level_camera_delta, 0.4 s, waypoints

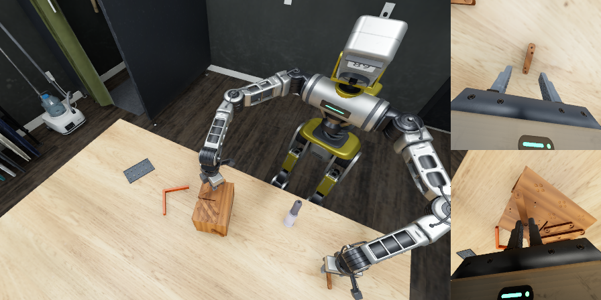R -81 828 466, 0 100 0, 55 0 -84, 13. L 375 956 156, 0 100 0, -98 0 18, 56. Base. Camera 1000, -3 78 62, 100 3 0

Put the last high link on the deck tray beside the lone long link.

R500503500500500500487 L500500500500500500500 B500500500
